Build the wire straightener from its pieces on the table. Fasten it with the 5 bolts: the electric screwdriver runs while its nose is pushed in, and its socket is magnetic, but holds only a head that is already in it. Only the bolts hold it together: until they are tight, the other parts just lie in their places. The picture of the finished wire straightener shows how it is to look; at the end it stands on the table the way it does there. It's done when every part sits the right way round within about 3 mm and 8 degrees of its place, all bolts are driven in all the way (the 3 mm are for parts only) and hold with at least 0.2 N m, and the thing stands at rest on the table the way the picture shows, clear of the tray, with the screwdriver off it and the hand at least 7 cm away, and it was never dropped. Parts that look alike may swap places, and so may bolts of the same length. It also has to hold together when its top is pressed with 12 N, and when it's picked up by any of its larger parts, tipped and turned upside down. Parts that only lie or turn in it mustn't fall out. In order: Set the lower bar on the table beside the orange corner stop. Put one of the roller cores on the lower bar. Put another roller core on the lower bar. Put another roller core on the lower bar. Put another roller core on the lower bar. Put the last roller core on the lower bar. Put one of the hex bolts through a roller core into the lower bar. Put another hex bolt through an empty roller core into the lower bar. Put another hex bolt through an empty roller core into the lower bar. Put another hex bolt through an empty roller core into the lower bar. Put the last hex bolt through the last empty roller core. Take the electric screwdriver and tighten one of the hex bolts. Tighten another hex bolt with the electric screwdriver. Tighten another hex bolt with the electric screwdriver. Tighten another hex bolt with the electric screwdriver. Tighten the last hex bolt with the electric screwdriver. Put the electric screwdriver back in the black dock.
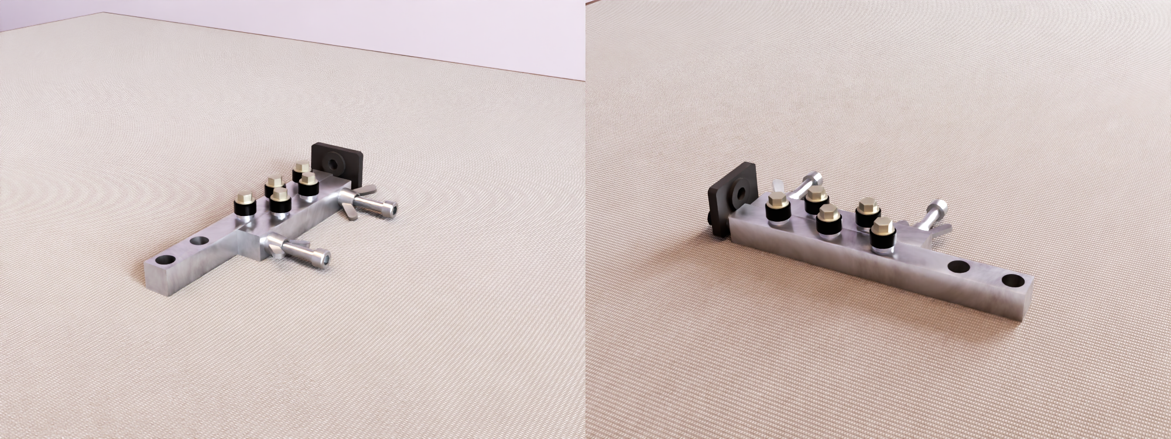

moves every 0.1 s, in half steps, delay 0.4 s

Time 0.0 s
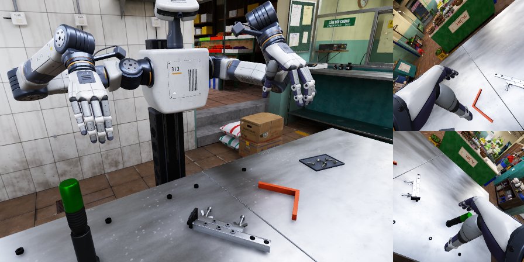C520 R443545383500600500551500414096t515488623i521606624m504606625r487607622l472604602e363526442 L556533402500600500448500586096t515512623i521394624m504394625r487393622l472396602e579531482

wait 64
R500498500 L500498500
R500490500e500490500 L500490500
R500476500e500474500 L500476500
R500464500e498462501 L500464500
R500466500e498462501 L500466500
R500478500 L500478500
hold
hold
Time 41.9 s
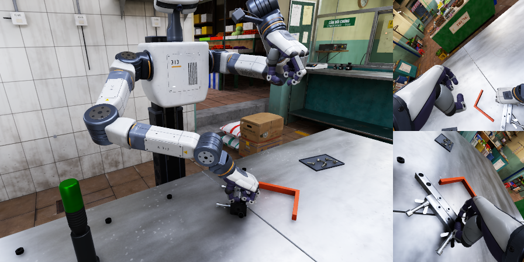C520 R533613398500600500600500509006t517532606i518562608m506544567r490541560l478540554e431553414 L556526402500600500448500586015t517474607i517432608m506457574r490460566l479461559e579524482

Rm500500506r500501503l500500503
Rr500500502
Rm500500503r500500502l500500502
hold
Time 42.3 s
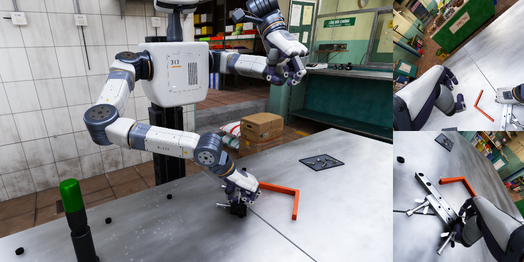C520 R533614398499600500600501508013t517527606i518566608m506544568r490541561l478540555e431553414 L556526402500600500448500586015t517474607i517432608m506457574r490460566l479461559e579524482

Rr500500502
Rr500499501l501499501
Rr500499501
hold
hold
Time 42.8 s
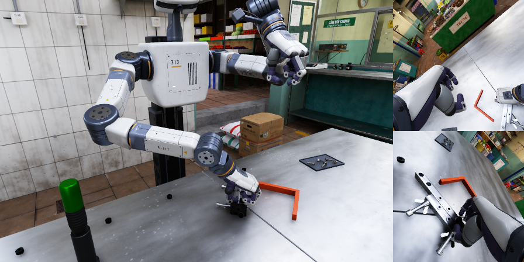C520 R533614398499600500600501509013t517527606i517567608m506544574r490540566l479539559e431553414 L556526402500600500448500586015t517474607i517432608m506457574r490460566l479461559e579524482

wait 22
R500498500
R499482498
R496460500500496500500t500499500e491476491
R469456506500484500500
R436466512500468500500i500501500
R415488515500462500500
R407504517502462499500
R403518519502464499500
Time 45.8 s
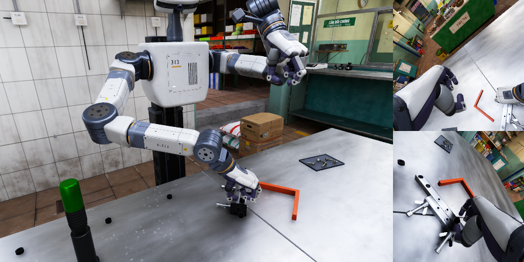C520 R532608398500600500599500511013t517527606i517567608m506544574r490540566l479539559e428549413 L556526402500600500448500586015t517474607i517432608m506457574r490460566l479461559e579524482

R402522517500464500500
R408522519501470502500
R414522518503476501500
R430518514502484499500e450490514
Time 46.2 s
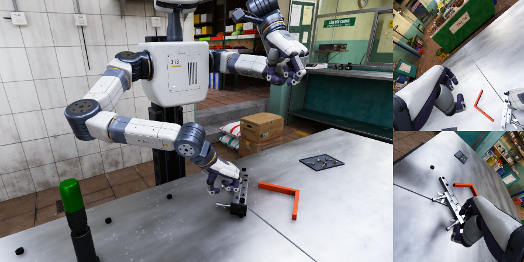C520 R514606402500600500593500537014t517526606i517568608m506544574r490540566l479539559e413549415 L556526402500600500448500586015t517474607i517432608m506457574r490460566l479461559e579524482

R450512509500492500500
R475506505
R492502502501498502500
hold
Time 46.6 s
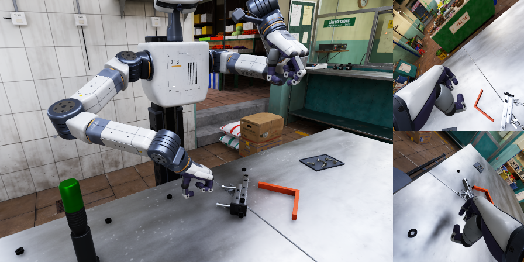C520 R495611406500600500584500555014t517526606i517568608m506544574r490540566l479539559e401548419 L556526402500600500448500586015t517474607i517432608m506457574r490460566l479461559e579524482

hold
hold
hold
hold
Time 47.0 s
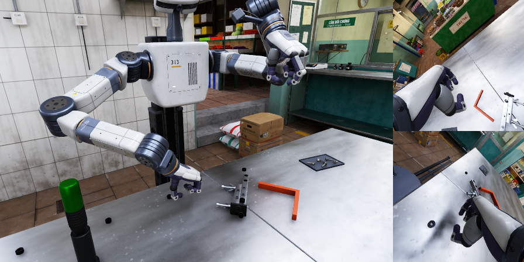C520 R490612407500600500582500557014t517526606i517568608m506544574r490540566l479539559e398547419 L556526402500600500448500586015t517474607i517432608m506457574r490460566l479461559e579524482

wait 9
R496500500
R482502508
R465504515
R452504520
R449506519
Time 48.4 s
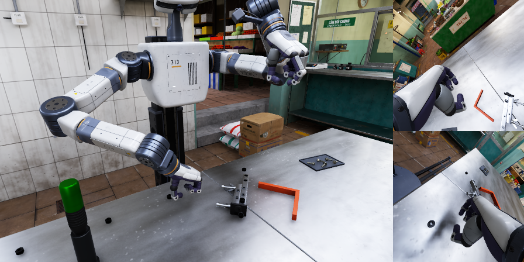C520 R490612407500600500582500557014t517526606i517568608m506544574r490540566l479539559e398547419 L556526402500600500448500586015t517474607i517432608m506457574r490460566l479461559e579524482

R455516518
R464524513
R479526507
R493522504
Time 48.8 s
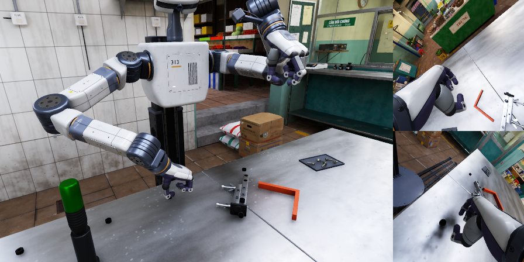C520 R481613410500600500582500557014t517526606i517568608m506544574r490540566l479539559e390545423 L556526402500600500448500586015t517474607i517432608m506457574r490460566l479461559e579524482

R501514502
hold
hold
hold
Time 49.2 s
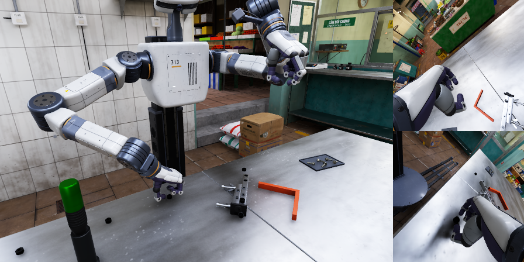C520 R476618412500600500582500557014t517526606i517568608m506544574r490540566l479539559e386546425 L556526402500600500448500586015t517474607i517432608m506457574r490460566l479461559e579524482

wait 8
R498502501
R499504503
R499506503
R501506502
R500500500
hold
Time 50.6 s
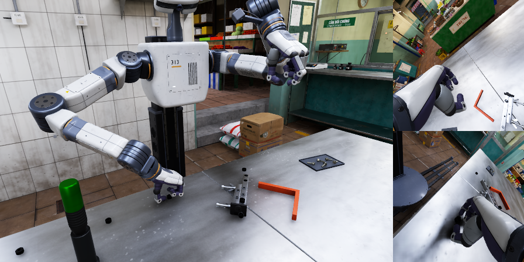C520 R476619412500600500582500557014t517526606i517568608m506544574r490540566l479539559e387546425 L556526402500600500448500586015t517474607i517432608m506457574r490460566l479461559e579524482

Ri499500501
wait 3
Rt500502500i500498500
hold
Rt500503499i500497499m500500497r500500498l500500498
Rt500503499r500500497
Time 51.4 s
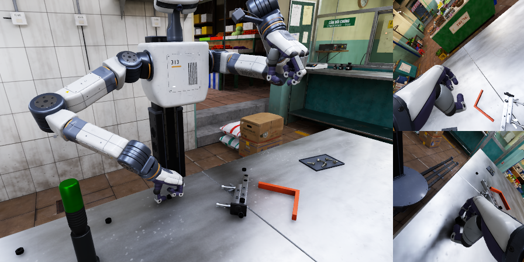C520 R476619413500600500582500557013t517527606i517566608m506544574r490540566l479539559e387546425 L556526402500600500448500586015t517474607i517432608m506457574r490460566l479461559e579524482

Ri500498499m500500497l500500497
Rm500500497r500500497
Rt500501500i500498500m500500497r500500497l500501498
Rm500500497l500501498
Rt501501500m500500498r499501498
Rt501502500i500498500
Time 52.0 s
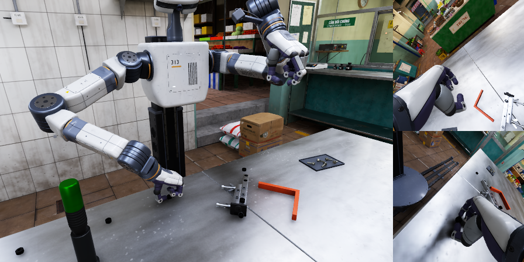C520 R476619413500600500582500557008t517531605i518564607m506544570r491540562l479539556e387546425 L556526402500600500448500586015t517474607i517432608m506457574r490460566l479461559e579524482

hold
Rt500502500i500498500
hold
Rt500502499i500498499
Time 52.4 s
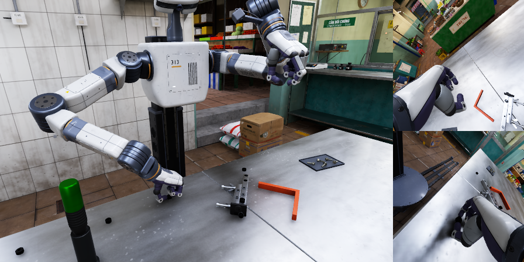C520 R476619413500600500582500557006t518532606i518562607m506544567r490541560l478540554e387546425 L556526402500600500448500586015t517474607i517432608m506457574r490460566l479461559e579524482

Rt500503499
hold
hold
hold
hold
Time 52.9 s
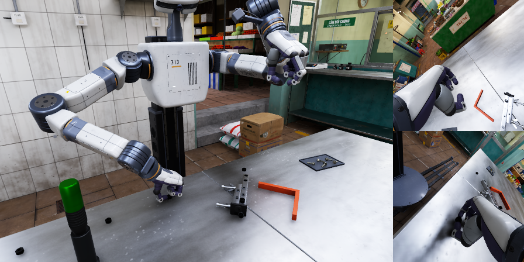C520 R476619413500600500582500557005t518533606i518561607m506544567r490541560l478540554e387546425 L556526402500600500448500586015t517474607i517432608m506457574r490460566l479461559e579524482

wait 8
R500496500
R500474500
R504450498
R526438493
R552438487
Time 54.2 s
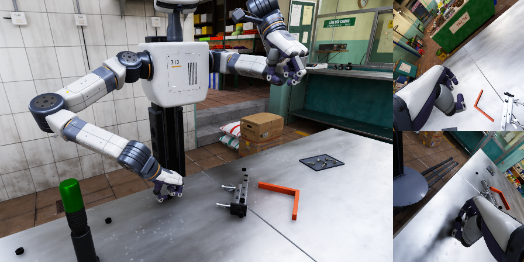C520 R476619413500600500582500557004t518533606i518561607m506544567r490541560l478540554e387546425 L556526402500600500448500586015t517474607i517432608m506457574r490460566l479461559e579524482

R575454484
R590474480
R595492477
R596500475e591514470
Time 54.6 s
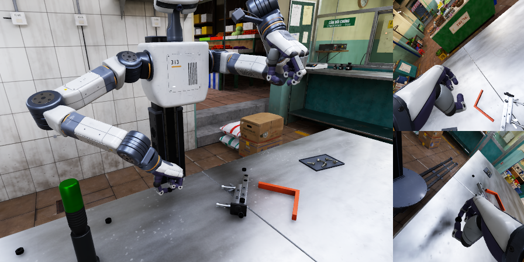C520 R479609412500600500582500557004t518533606i518561607m506544567r490541560l478540554e389544423 L556525402500600500448500586015t517474607i517432608m506457574r490460566l479461559e579524482

R594508476
R596512479
R595516482
R593516483
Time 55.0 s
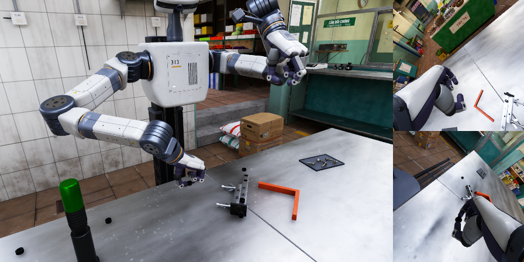C520 R498604407500600500582500557004t518533606i518561607m506544567r490541560l478540554e407548416 L556526402500600500448500586015t517474607i517432608m506457574r490460566l479461559e579524482

R586516482
R575514484
R557512487
R538508495
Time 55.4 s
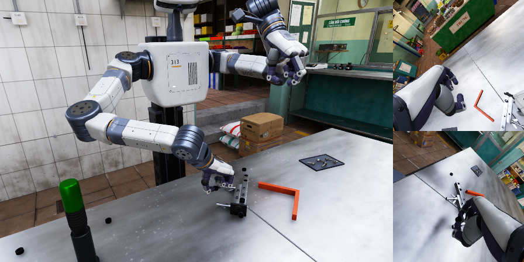C520 R519606403500600500582500557004t518533606i518561607m506544567r490541560l478540554e428551414 L556526402500600500448500586015t517474607i517432608m506457574r490460566l479461559e579524482

R520504498
hold
R499500498
hold
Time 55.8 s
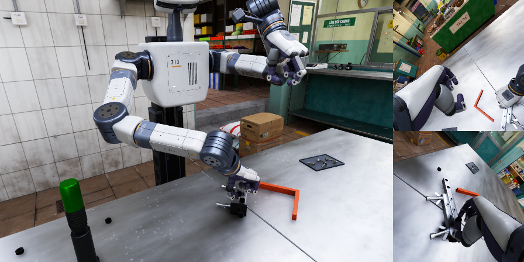C520 R533609400499600500582500557004t518533606i518561607m506544567r490541560l478540554e442552415 L556526402500600500448500586015t517474607i517432608m506457574r490460566l479461559e579524482

hold
hold
hold
hold
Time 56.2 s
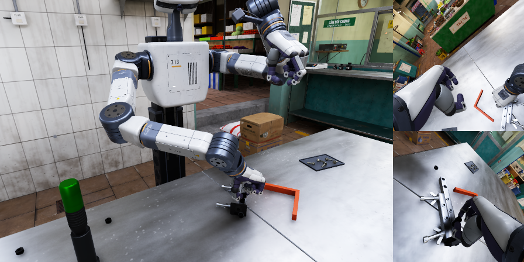C520 R535610399500600500582500557004t518533606i518561607m506544567r490541560l478540554e443552415 L556526402500600500448500586015t517474607i517432608m506457574r490460566l479461559e579524482

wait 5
R497500504
R488500516e479496495
R480502525i500498500
R480506522
R486510517
R495512507i501497499
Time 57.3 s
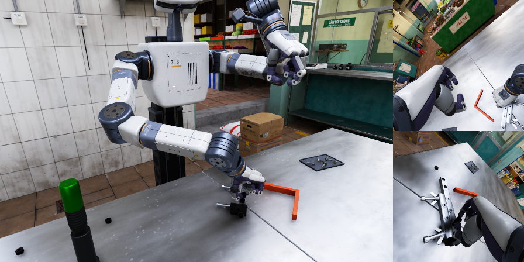C520 R534610401500600500582500557004t518533606i518561607m506544567r490541560l478540554e441552414 L556526402500600500448500586015t517474607i517432608m506457574r490460566l479461559e579524482

R498514501
R499510498
R499506498
R500504500
